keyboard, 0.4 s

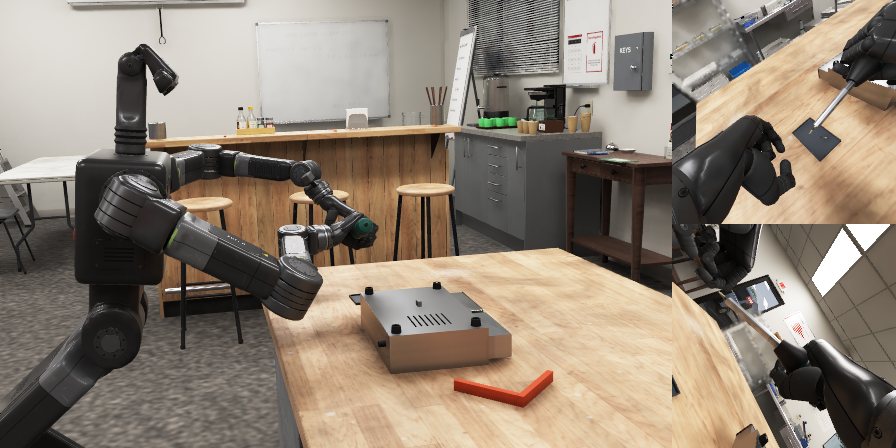R 91 375 1710, 86 51 8, 38 -73 56, 0, tips 37 65 102, 19 34 73, 5 32 73, -9 28 70, -20 27 69. L 6 414 1892, -3 97 -26, -100 -1 9, 4, tips 18 -33 106, 18 -61 108, 6 -43 74, -10 -40 66, -21 -39 59. Base. Camera 1303, -1 19 98, 100 4 0

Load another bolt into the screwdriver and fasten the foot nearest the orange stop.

R> d30 r55 s50 k9 q1 l3 index 1 0 0 L> d22 r8 s26 i5 e14 l1 x1
